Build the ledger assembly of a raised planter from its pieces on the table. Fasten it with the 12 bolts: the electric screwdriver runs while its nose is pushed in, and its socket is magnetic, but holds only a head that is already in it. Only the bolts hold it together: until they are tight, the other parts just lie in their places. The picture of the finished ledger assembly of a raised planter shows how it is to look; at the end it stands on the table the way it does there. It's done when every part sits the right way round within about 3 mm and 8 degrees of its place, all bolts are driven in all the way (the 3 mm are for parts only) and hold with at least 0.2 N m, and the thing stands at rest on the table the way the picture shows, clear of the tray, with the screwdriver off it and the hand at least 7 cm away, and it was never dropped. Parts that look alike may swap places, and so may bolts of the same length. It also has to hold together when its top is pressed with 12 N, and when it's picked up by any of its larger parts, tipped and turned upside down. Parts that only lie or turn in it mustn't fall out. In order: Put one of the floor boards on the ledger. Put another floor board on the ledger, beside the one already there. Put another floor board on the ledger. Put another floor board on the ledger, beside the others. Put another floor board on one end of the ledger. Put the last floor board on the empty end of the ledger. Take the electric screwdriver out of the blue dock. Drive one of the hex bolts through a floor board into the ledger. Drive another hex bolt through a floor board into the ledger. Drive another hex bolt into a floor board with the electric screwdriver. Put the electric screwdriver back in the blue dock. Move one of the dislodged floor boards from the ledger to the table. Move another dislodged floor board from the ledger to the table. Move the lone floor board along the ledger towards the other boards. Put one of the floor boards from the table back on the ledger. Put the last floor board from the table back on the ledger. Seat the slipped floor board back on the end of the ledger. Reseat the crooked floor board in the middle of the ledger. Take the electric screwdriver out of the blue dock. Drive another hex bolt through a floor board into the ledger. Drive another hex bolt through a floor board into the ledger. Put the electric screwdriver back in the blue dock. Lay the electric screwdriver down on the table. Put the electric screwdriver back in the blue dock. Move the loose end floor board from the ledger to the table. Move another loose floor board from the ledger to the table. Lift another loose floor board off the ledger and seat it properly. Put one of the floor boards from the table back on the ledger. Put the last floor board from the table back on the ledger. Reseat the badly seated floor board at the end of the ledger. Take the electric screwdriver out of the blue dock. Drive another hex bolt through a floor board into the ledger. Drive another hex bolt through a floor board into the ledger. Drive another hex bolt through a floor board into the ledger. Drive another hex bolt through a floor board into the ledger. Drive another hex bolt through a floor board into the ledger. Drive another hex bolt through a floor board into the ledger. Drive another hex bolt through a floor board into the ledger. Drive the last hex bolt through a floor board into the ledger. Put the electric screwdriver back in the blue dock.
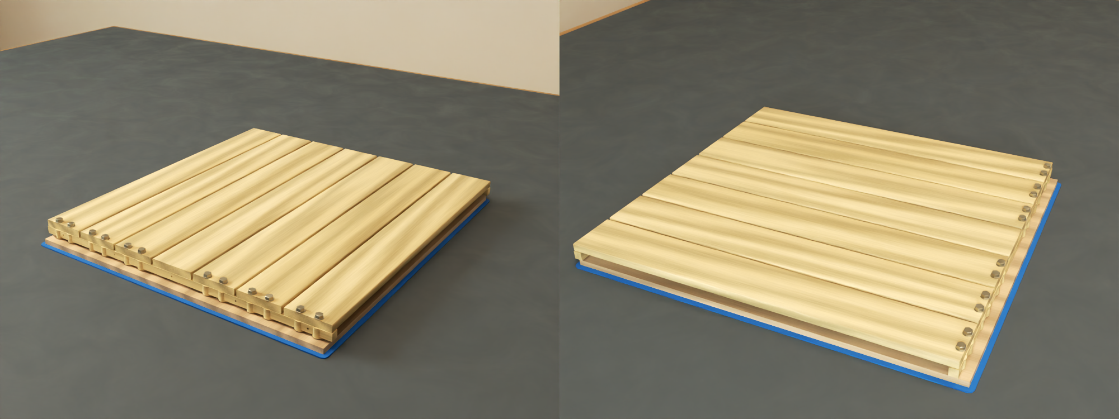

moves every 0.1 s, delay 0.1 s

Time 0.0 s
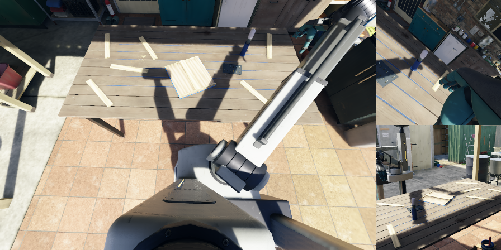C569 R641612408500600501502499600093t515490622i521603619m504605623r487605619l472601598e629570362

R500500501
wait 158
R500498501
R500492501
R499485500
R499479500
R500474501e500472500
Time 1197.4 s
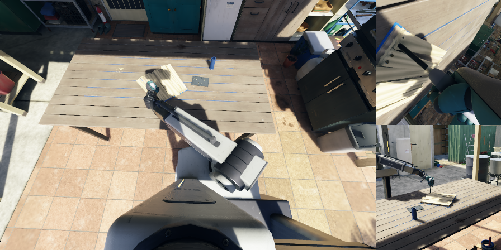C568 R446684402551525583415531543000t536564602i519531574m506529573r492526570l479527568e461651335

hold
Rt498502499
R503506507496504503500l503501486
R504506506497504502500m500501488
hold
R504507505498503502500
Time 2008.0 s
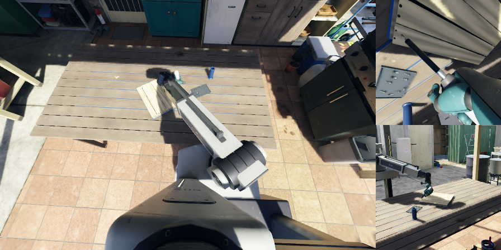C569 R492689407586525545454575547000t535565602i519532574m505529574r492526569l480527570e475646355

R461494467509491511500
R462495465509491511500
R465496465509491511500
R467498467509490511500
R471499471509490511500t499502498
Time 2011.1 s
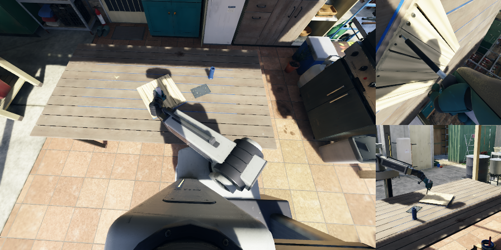C568 R458690388556532576419538544000t535565602i519532574m505529574r491526569l480527570e470651324

Rt498502498
Rr500503484
hold
hold
Rt499502499
hold
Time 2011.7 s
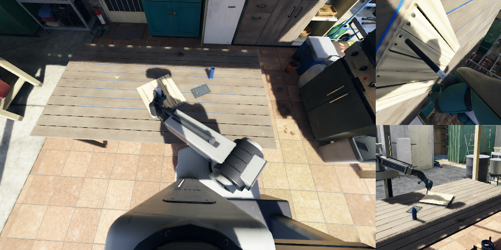C568 R458690388556532576419538544000t535565601i519532574m505529574r492526569l480527570e470651324

R501499501l503500480
R501498501
hold
R501498501
hold
hold
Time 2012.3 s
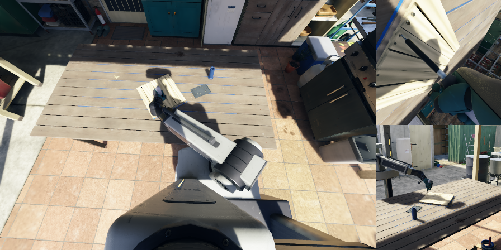C568 R458689388557531576419538545000t535565601i519532574m505529574r492526569l481527570e470650324

Rl502500480
Rt499502500
Rr499502484
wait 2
R501500500499500501500
R502500500
R503500501t499503498
R503501501
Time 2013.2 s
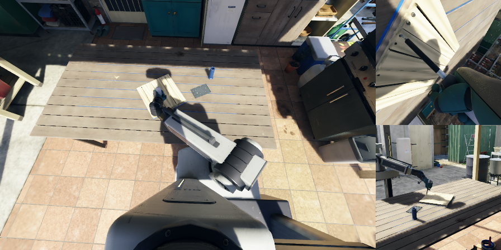C568 R459689388556532576419538544000t535565602i519532574m505529574r492526569l480527570e471650324

R502502501l502499480
hold
R501500502
R500500503
R500500503
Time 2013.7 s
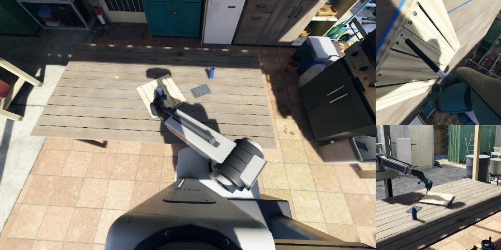C568 R459690388556532576419538544000t535565602i519532574m505529574r492526569l480527570e471651324

R500500503
R501500502500500501500l502500480
R501496496506500501500
R501492489512500501500
R501491484515500501500r500503484
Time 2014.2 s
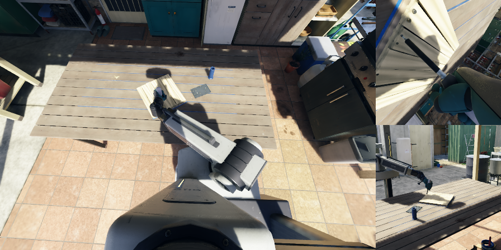C569 R462688380556526579419533548000t535565602i519532574m505529574r491526569l480527570e474653314

R501491483516500501500t499503498
R502493483515500501500
R503495485514500501500
R502498491509500500500
hold
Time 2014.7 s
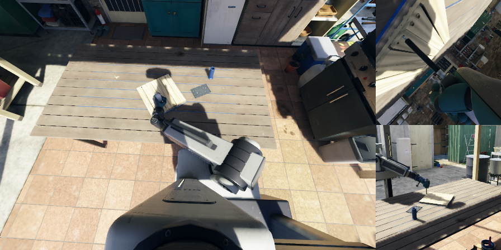C568 R459685378555506583418518554000t535565602i519532574m505529574r492526569l480527570e472661310

R501501501
R502502502l503500480
hold
Rt499502498
hold
Rl502500480
R501501501500500500500t499502499r499502484
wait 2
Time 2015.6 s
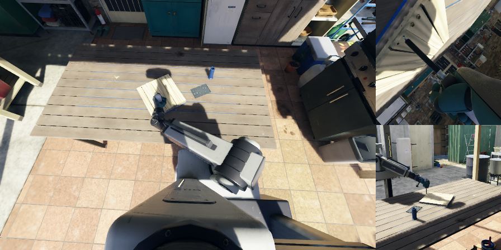C568 R459685378556506583418518554000t536565602i519532574m505529574r491526569l480527570e472661310

Rt499502500
hold
R501500501
R501498501r500503484
R500498504497500499500
R499499507493500499500
R498500509491500500500
R498502509491500500500
R499502509490500500500t499502498
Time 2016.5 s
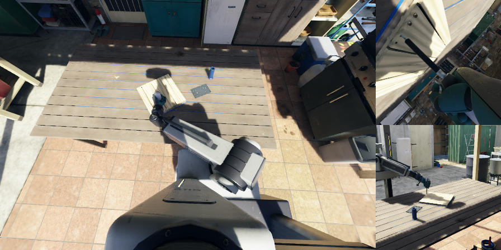C568 R458685381556514582418525552000t536565602i519532574m505529574r492526569l480527570e471656314

R499502508490500500500
R499502508490500500500
R499502508490500501500
R500502508490500501500
R500502508490500500500
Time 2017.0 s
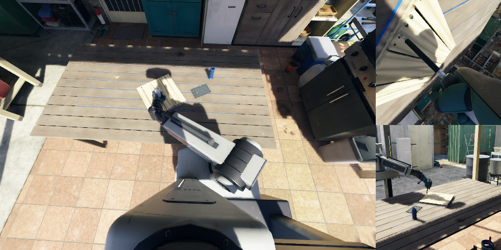C568 R458687385556528578419535547000t535565601i519532574m505529574r492526569l480527570e470651321

R499502506493500500500
hold
hold
hold
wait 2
Rr499502484
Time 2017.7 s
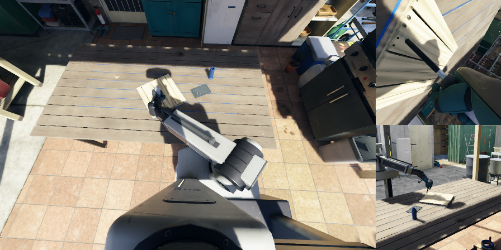C568 R457688387556532576419538545000t535565601i519532574m505529574r491526569l480527570e469649323

hold
Rt498502500
hold
R502501501
R503503502
R504503503
R503502503t499503498
hold
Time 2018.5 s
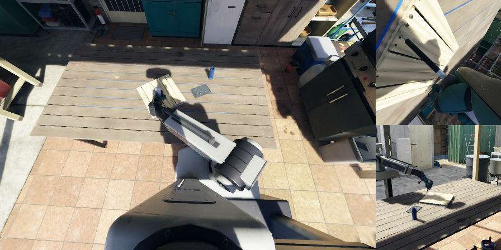C568 R458689387556532576419538545000t535565602i518532574m505529574r491526569l480527570e470650324

R500501501
R500501501
R500501502
hold
Rr500503484
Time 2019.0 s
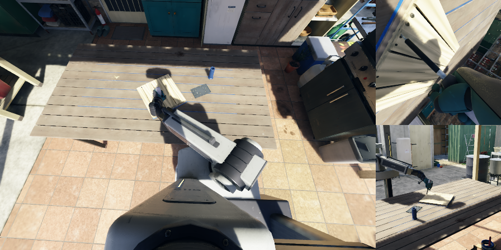C568 R458690388556532576419538544000t535565602i518532574m505529574r491526569l480527570e470651324

R501501501
R500501501
R501500501
Rt499503498
hold
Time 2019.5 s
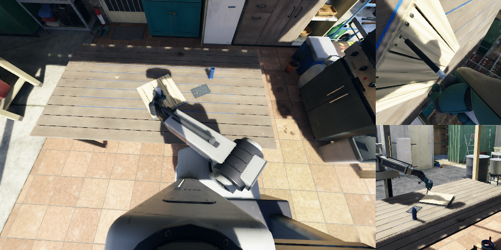C568 R458690388556533576419538544000t535565602i518532574m505529574r492526569l480527570e470651325

hold
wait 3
R500499500
R500498500
hold
hold
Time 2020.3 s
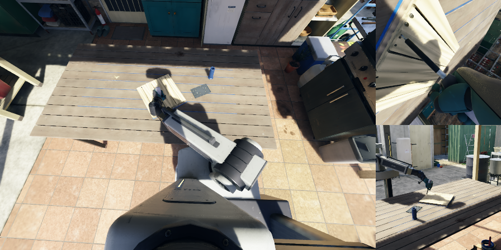C568 R458690388556532576419538544000t535565602i518532574m505529574r492526569l480527570e469650324

hold
Rr499502484
hold
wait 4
R503500502
R504500502
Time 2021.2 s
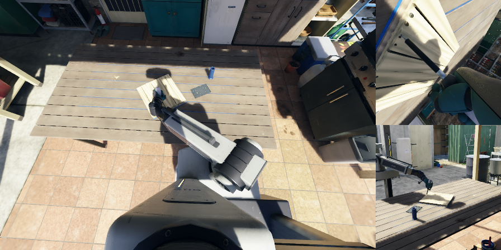C568 R458690388556532576419538545000t535565602i518532574m505529574r491526569l480527570e470651324

R503501502
hold
R501501501
hold
R501500502
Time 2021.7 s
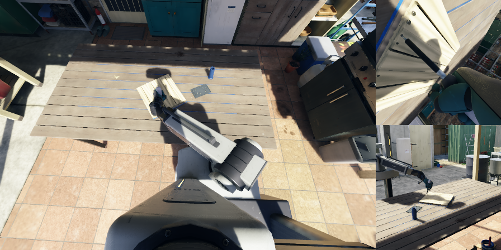C568 R459690388556532576419538545000t535565602i518532574m505529574r491526569l480527570e470651325

Rt499502499
R500500503r500503484
R500499502501500500500
R501495495507500501500
R501491488513500501500
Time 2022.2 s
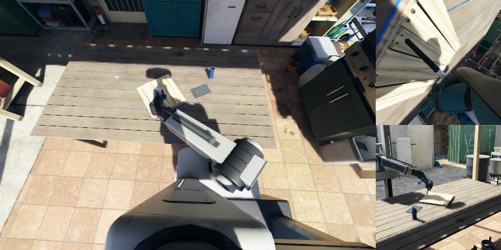C568 R458689387556527578419534547000t535565602i518532574m505529574r492526569l480527570e470652323

R502491484515500501500
R502492483516500501500
R502493483515500501500
R502494485513500501500
R502497491
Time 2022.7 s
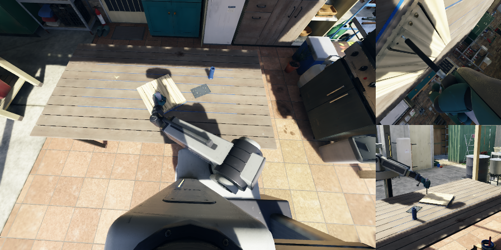C568 R459685379556507583418519554000t535565602i518532574m505529574r492526569l480527570e472660311

R501500498502500500500
R501501501
R502501501r499502484
R502501500l502499480
R502501500
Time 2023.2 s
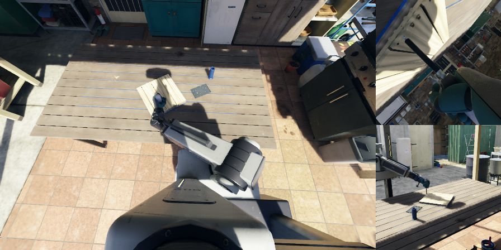C568 R459685378556505583418518554000t535565602i518532574m505529574r492526569l480527570e472661310

hold
hold
hold
Rl502500480
hold
hold
hold
hold
hold
Rl503500480
hold
Rr500503484
hold
hold
hold
hold
Rl502499480
hold
hold
hold
Rr499503484
hold
Rl502500480
hold
hold
hold
hold
hold
hold
hold
hold
hold
hold
hold
hold
hold
hold
Rl503500480
hold
hold
hold
Rl502500480
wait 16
Rl502499480
hold
hold
hold
hold
Rl502500480
hold
hold
hold
hold
hold
Rr500503484
hold
hold
Rl503500480
hold
hold
hold
hold
Rl502500480
hold
hold
hold
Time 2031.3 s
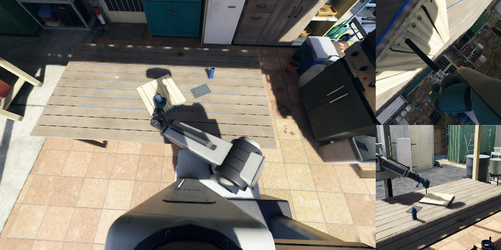C568 R459685378556505583418519554000t535565602i518532574m505529574r492526569l481527570e472661310

Rr499502484
hold
hold
hold
hold
hold
Rl502499480
hold
hold
hold
hold
hold
Rt499501499
Rl502500480
hold
Rt499502499
hold
hold
hold
hold
hold
hold
hold
hold
Rl503500480
Rt499503499
hold
hold
Rl502500480
Rr500503484
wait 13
Rt499503498r499502484
hold
hold
hold
hold
hold
hold
hold
hold
R501499501
R501498501
hold
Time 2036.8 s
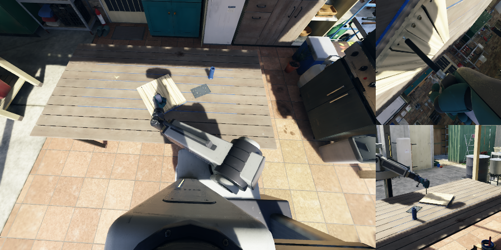C568 R459685378556505583418519554000t535565602i518532574m505529574r492526569l480527570e472661310

R502499501
Rt498502498
R502500501
hold
Rt499502499
